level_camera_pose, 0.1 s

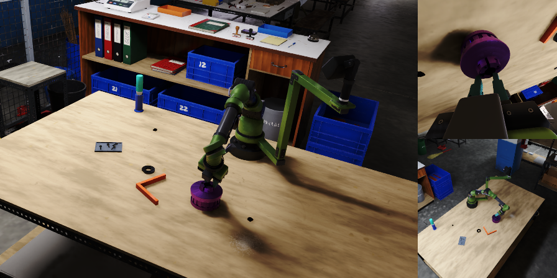R 98 850 1262, 6 87 50, -85 -22 48, 25. Camera 948, 5 47 88, 99 -10 0
R525713565506587550415478548025

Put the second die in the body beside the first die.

R524713566506587550415478548027
